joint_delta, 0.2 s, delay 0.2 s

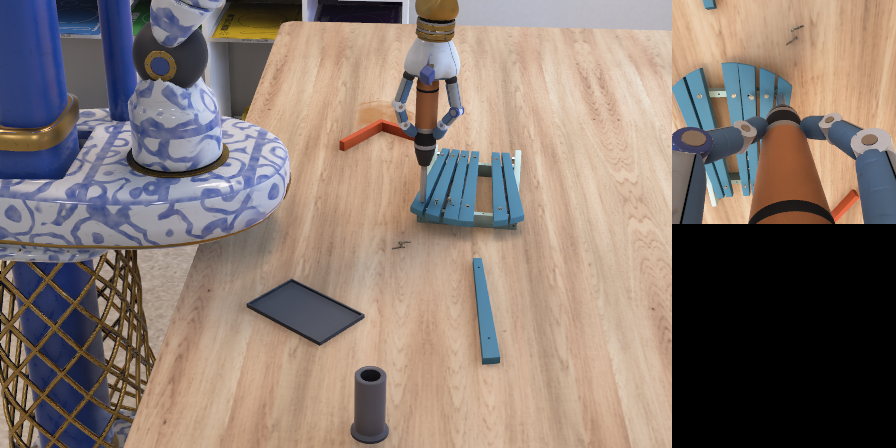R joints 5 23 23 113 -14 51 -117, 446 90 172, -5 -6 -100, -81 59 1, 29, tips 0 -23 146, 20 12 146, -18 10 145. Torso joints 520. Base. Camera 415 -1570 903, -6 87 -48, 100 7 0

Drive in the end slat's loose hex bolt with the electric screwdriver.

R496515495503492486507485t500523488i471483481m525485483 T499
